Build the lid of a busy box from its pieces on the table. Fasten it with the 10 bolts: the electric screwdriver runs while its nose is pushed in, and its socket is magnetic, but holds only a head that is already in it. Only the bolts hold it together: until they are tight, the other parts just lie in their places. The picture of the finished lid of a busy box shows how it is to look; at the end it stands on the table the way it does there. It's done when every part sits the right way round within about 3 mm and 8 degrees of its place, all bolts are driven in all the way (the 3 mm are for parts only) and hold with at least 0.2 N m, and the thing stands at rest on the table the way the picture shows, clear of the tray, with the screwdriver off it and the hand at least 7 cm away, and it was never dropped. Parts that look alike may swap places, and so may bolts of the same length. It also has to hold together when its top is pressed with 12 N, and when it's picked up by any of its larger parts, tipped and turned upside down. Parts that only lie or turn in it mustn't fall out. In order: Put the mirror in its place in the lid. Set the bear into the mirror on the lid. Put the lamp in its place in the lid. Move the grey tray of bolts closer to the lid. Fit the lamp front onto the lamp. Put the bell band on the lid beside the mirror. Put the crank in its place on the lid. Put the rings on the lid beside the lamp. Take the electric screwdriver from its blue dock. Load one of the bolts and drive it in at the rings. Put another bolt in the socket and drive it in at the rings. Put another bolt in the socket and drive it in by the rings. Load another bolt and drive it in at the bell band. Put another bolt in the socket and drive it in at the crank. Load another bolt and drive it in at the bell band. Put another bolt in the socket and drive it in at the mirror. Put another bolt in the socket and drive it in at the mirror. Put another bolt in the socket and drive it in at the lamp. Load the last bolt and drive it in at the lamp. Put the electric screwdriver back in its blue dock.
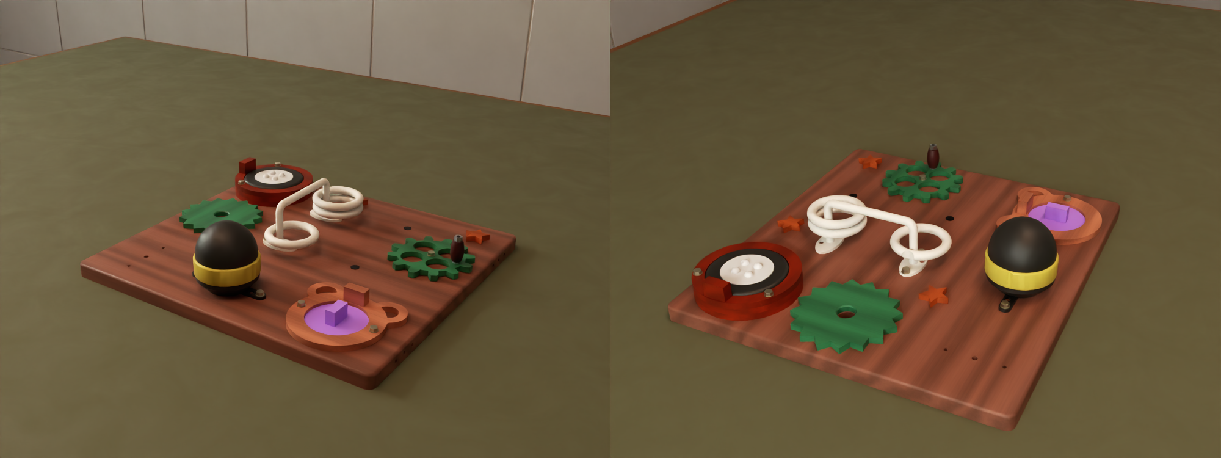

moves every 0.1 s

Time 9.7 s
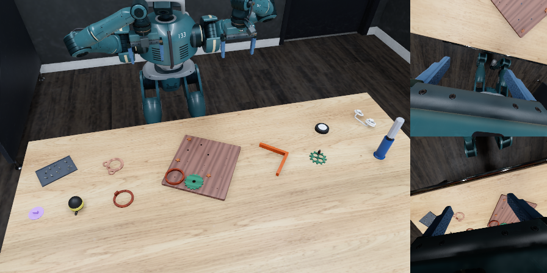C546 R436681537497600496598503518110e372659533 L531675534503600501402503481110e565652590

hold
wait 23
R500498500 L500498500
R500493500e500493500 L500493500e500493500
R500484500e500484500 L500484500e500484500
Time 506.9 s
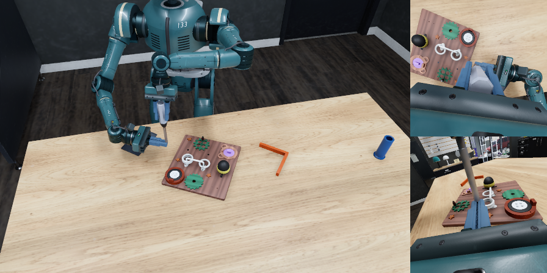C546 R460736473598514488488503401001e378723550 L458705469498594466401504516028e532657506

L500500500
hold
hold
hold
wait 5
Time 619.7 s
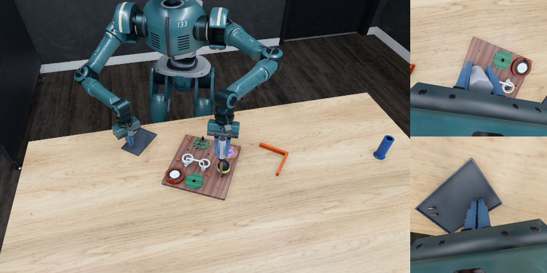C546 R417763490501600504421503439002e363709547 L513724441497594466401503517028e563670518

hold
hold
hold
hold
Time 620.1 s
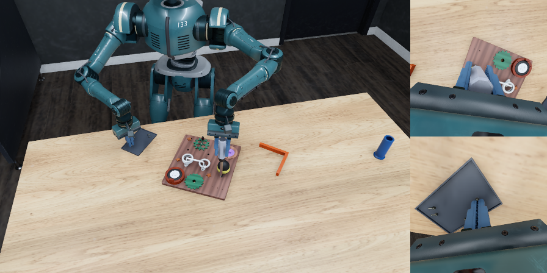C546 R417763490501600505421503439002e363709547 L514724441497594465401503516028e563670518

hold
hold
hold
hold
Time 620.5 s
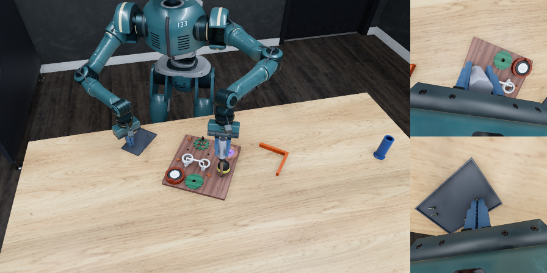C546 R417763490501600505421503439002e363709547 L514724441498594465401504516028e563670518

hold
hold
hold
hold
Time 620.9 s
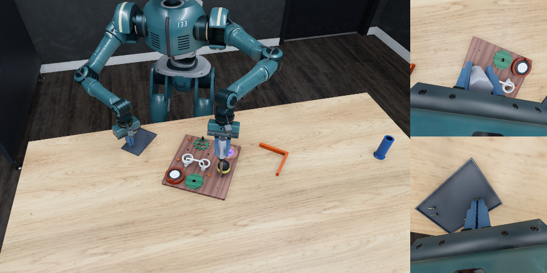C546 R417763490501600505421503439002e363709547 L514724441497594466401503516028e563670518

hold
hold
hold
hold
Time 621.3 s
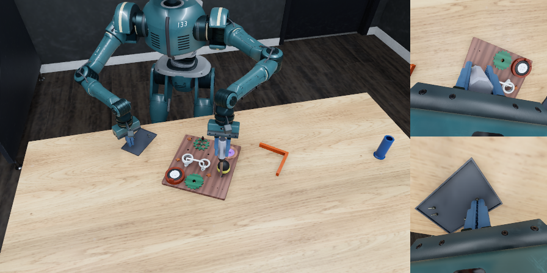C546 R417763490501600505421503439002e363709547 L514724441498594465401504516028e563670518

hold
hold
hold
hold
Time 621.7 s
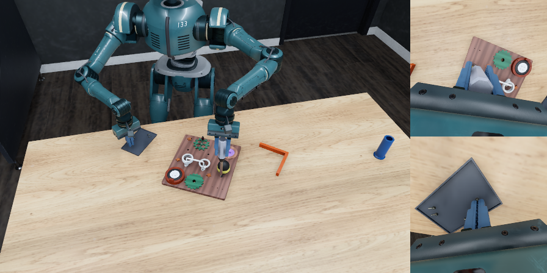C546 R417763490501600505421503439002e363709547 L514724441498594466401504516028e563670518

hold
hold
hold
hold
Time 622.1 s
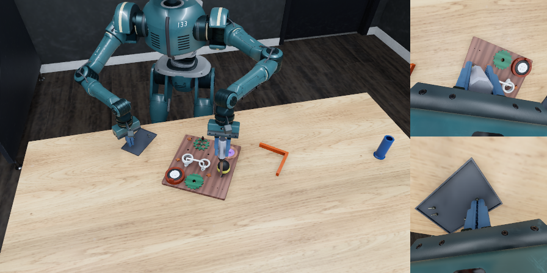C546 R417763490501600505421503439002e363709547 L514724441498594466401504516028e563670518

hold
hold
hold
hold
